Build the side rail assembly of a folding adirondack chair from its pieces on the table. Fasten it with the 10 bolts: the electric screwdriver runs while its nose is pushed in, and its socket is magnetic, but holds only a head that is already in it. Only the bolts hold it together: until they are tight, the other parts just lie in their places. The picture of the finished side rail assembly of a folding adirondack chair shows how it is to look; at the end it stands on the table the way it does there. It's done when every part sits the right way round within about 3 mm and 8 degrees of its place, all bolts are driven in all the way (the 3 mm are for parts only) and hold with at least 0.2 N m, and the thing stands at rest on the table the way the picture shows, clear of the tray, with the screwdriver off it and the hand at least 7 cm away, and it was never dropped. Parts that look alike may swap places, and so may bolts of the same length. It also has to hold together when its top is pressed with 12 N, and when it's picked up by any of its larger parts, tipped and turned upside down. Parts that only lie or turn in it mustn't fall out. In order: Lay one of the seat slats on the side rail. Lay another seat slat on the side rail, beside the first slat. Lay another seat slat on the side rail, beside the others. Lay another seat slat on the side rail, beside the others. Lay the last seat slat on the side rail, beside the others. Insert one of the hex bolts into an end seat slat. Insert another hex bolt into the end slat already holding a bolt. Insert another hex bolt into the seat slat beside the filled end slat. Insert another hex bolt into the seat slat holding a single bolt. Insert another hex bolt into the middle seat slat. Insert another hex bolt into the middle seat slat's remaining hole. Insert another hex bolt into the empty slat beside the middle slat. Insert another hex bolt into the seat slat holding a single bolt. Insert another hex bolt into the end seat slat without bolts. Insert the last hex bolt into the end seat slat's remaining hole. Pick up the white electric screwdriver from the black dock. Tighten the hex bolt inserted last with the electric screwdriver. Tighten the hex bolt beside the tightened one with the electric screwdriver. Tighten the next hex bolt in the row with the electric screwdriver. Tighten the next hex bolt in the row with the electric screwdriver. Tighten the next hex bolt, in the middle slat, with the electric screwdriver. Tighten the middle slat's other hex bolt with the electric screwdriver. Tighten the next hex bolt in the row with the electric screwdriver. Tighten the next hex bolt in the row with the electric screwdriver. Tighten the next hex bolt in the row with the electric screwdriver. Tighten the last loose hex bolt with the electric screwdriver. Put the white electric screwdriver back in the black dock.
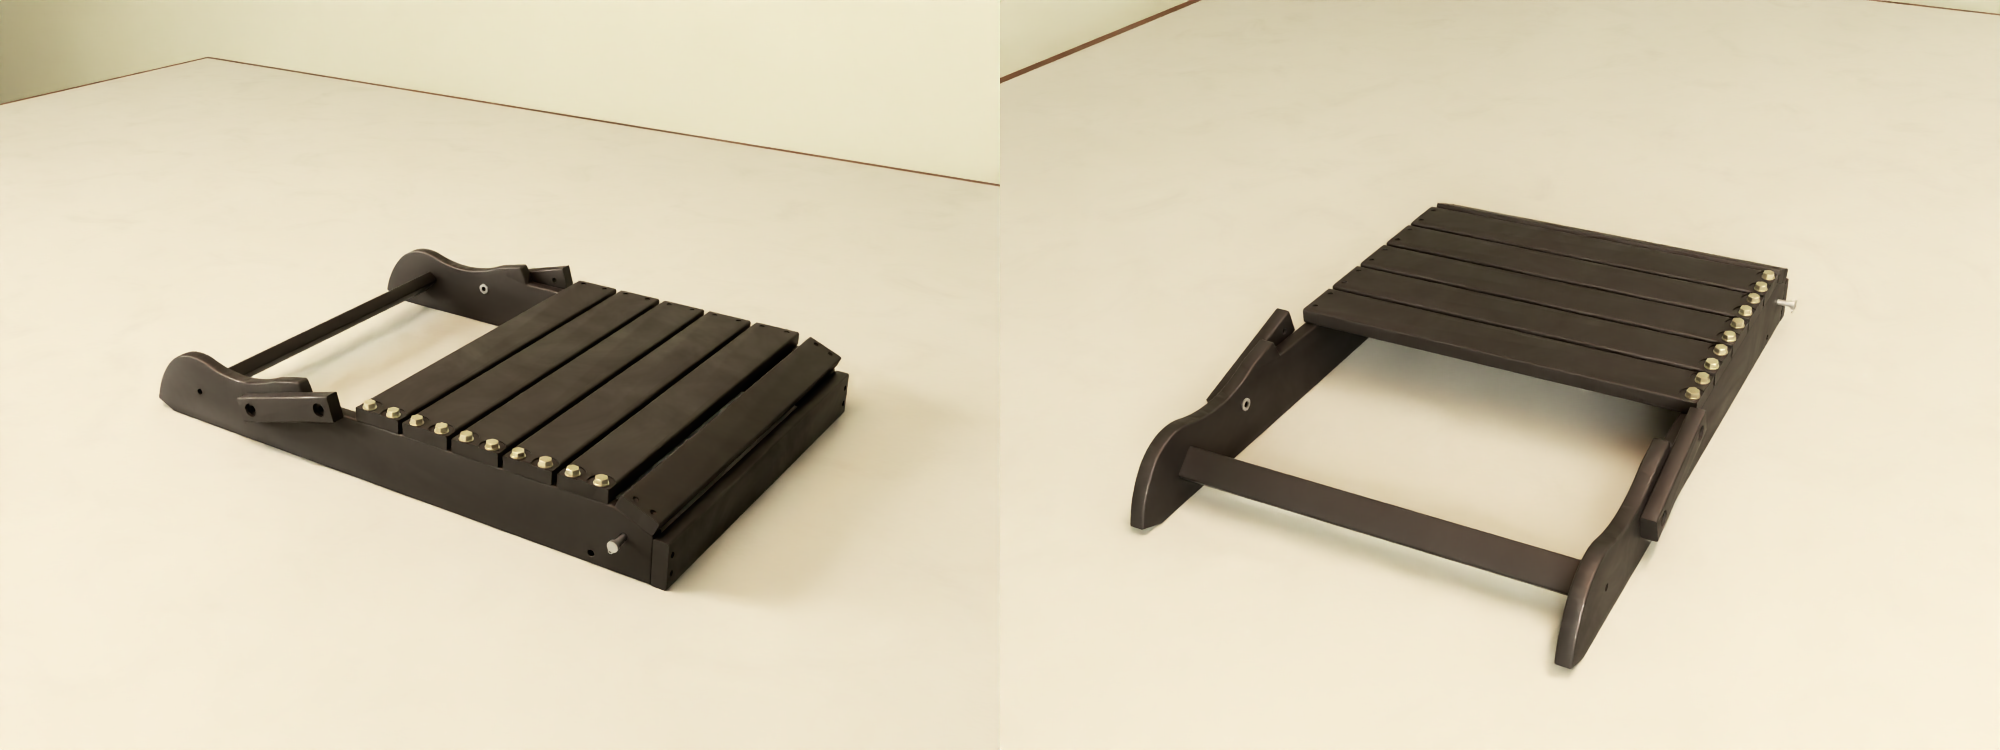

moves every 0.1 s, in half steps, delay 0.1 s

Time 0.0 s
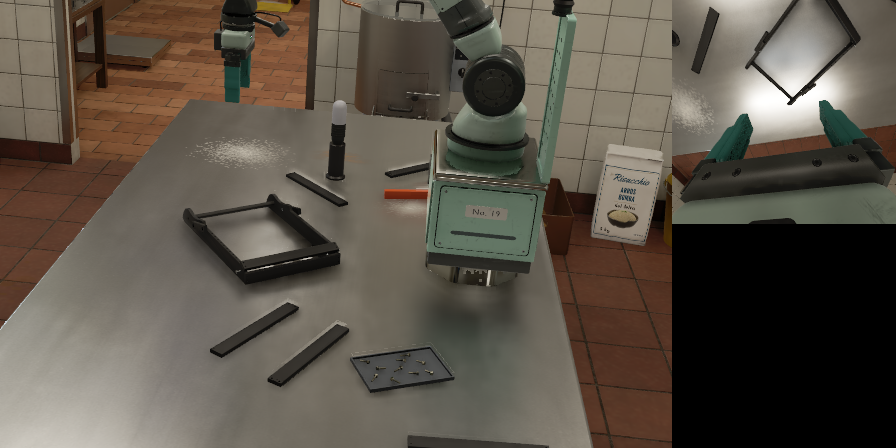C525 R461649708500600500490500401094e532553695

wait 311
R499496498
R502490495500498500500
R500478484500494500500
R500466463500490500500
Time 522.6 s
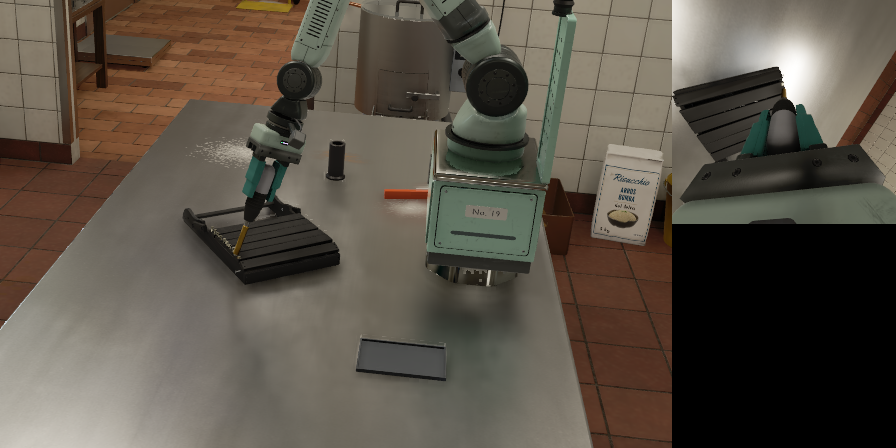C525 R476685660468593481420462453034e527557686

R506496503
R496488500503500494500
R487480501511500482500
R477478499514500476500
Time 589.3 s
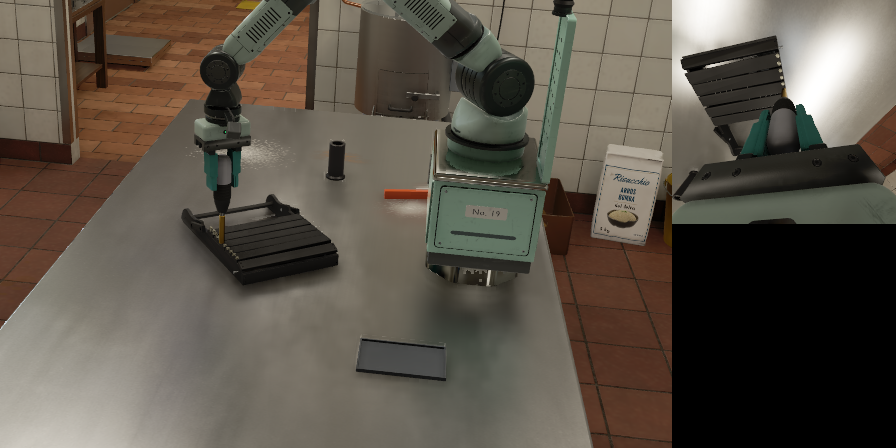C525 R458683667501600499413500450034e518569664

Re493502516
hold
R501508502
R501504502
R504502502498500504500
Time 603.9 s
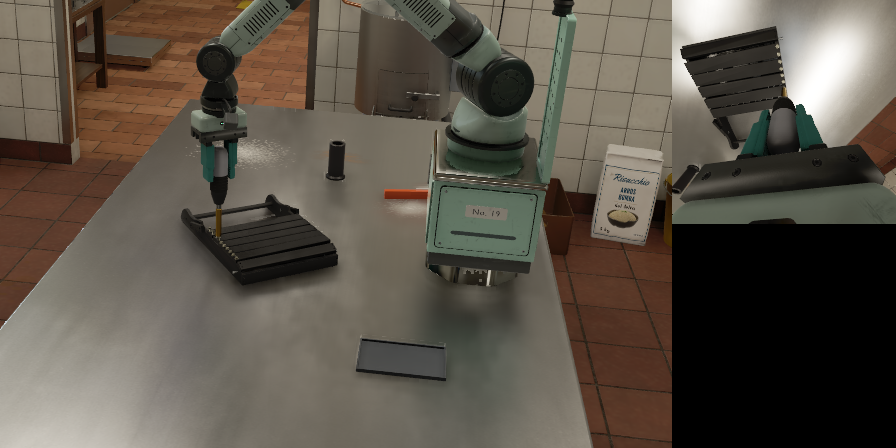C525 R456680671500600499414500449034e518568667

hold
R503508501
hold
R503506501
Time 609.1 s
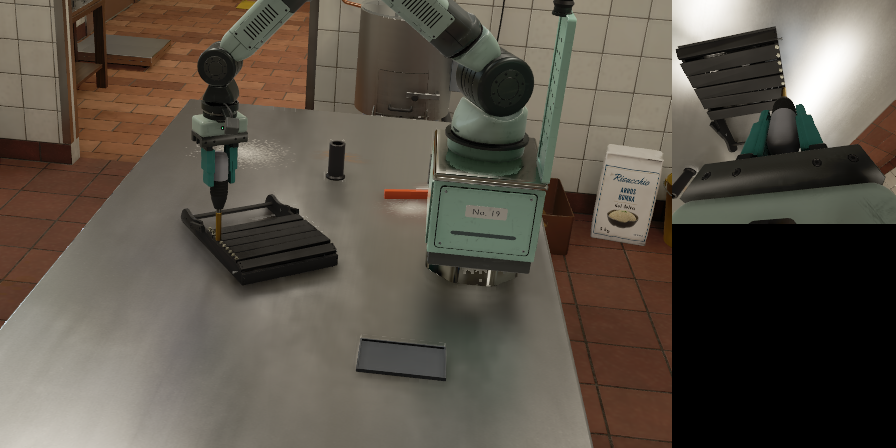C525 R456682670500600498415499448034e517569667

hold
hold
R503508501
hold
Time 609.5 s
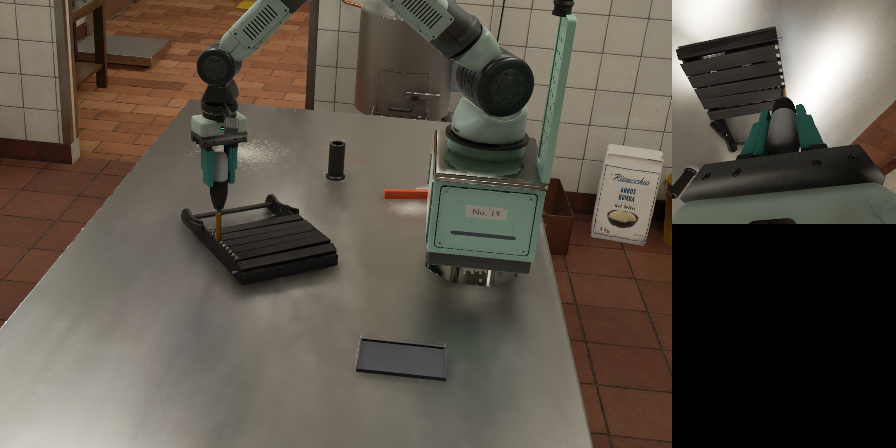C525 R456682670500600498414499449034e517569668

hold
hold
hold
hold
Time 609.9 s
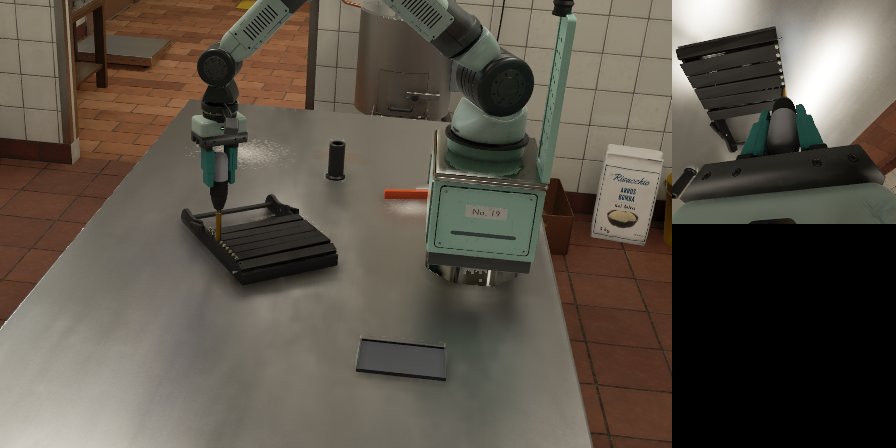C525 R456683670500600498414499449034e517569667

hold
hold
hold
hold
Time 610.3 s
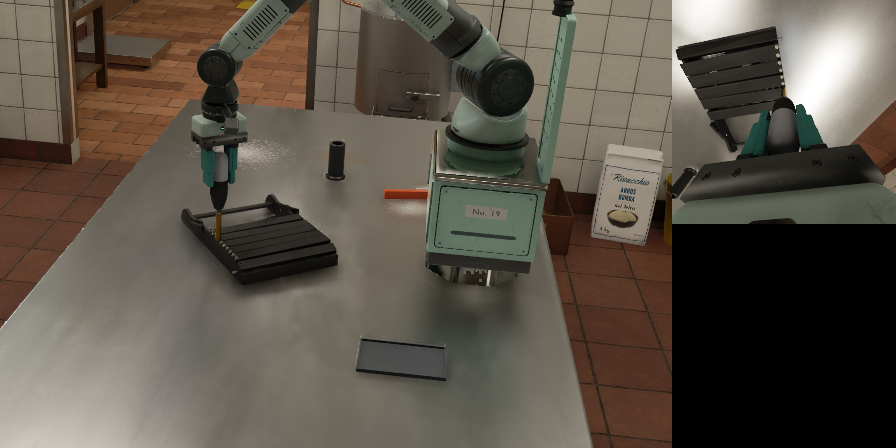C525 R456682670500600498414499449034e517569667

hold
hold
hold
hold
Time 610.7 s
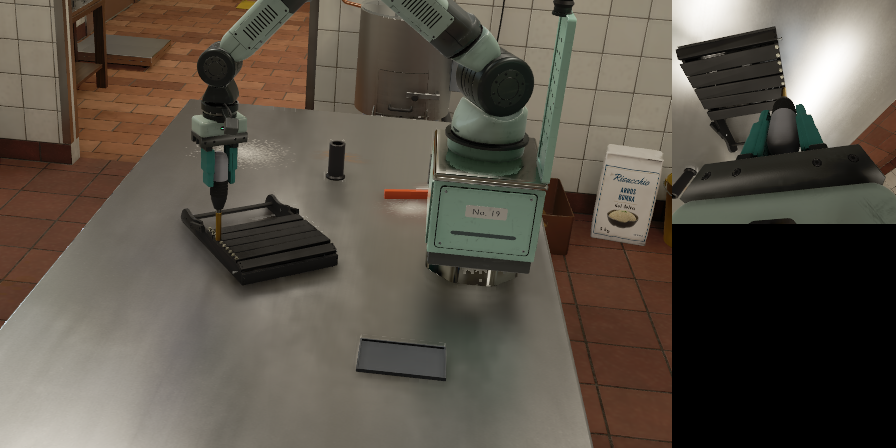C525 R456682670500600498414499449034e517569667

hold
hold
hold
Re494504510
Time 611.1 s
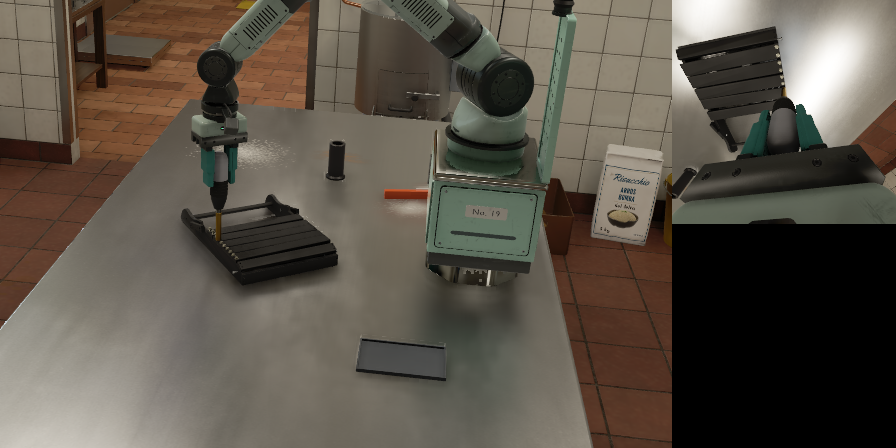C525 R456682670500600498414499449034e517569667

hold
hold
R501506502
R505502504499500503500
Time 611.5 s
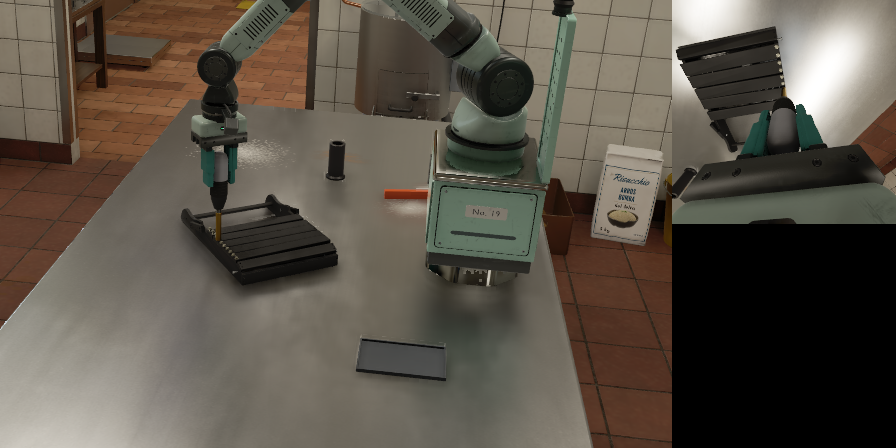C525 R456682670500600498414499449034e516569669

R511500507496500509500
R521502513491500517500
R529506518487500521500
R532508521484500528500
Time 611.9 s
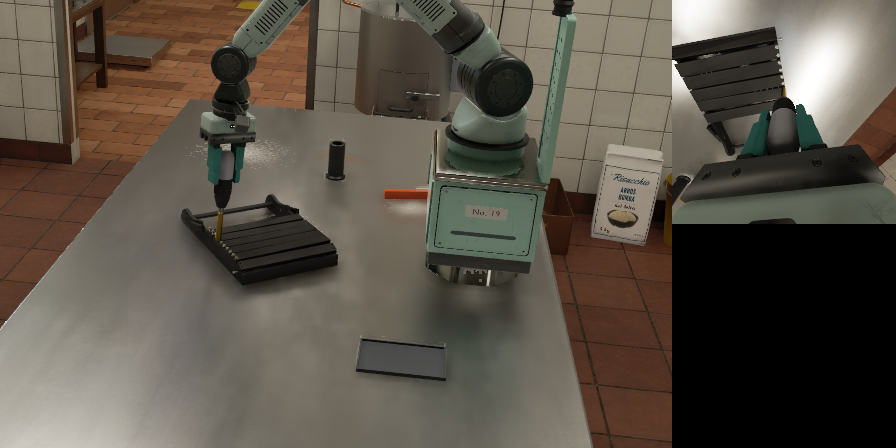C525 R459682672491599493415489449034e519565673

R537512520484502528500
R536514519485502527500
R530514517487500521500
R522508515490500515500
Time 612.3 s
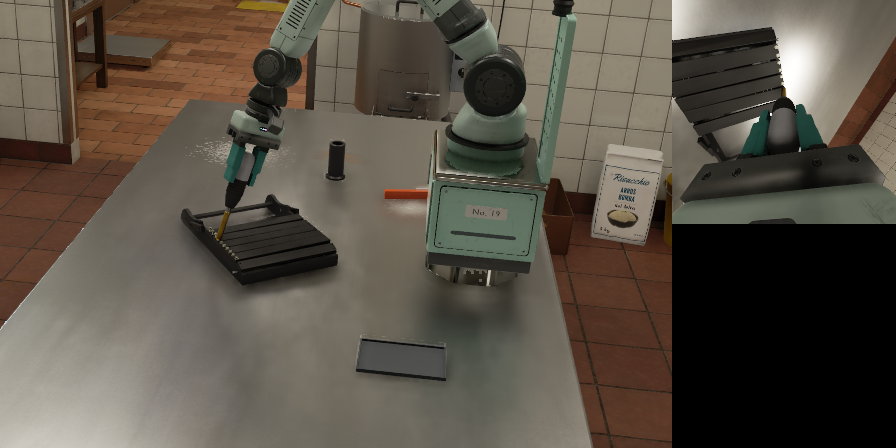C525 R466684676467592480421461452034e525559700

R512500509
R502492503502500496500
R490484499510500485500
R477478497513500479500
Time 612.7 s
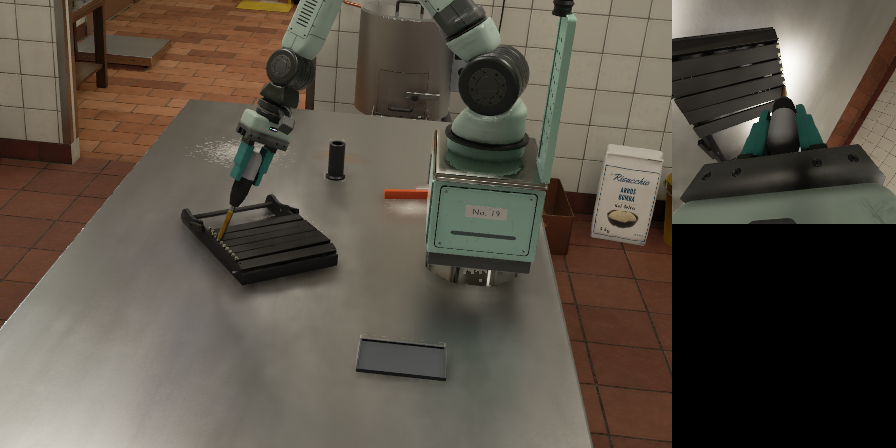C525 R468683677467592479421461453034e526560705

R467478494516502475500
R465484495518502471500
R466490492520502470500
R469492494519502473500
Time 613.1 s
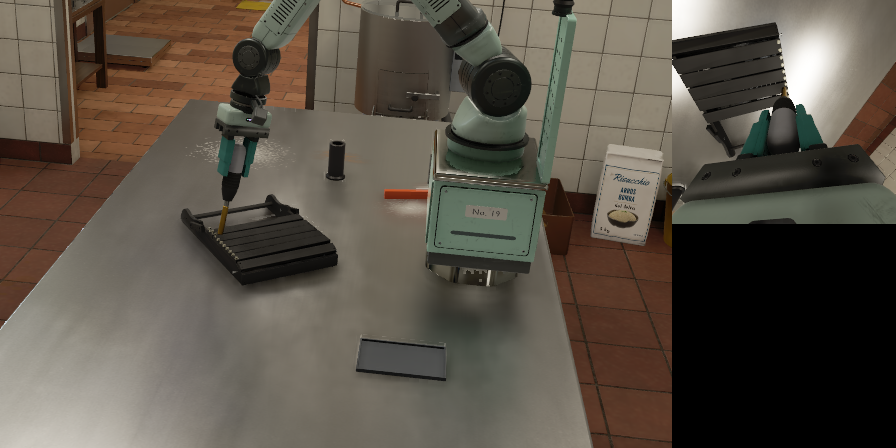C525 R460680676488599492414486450034e522562676

R475494496515502478500
R483494498508500486500
R493496499505500493500
R498498501502500499500
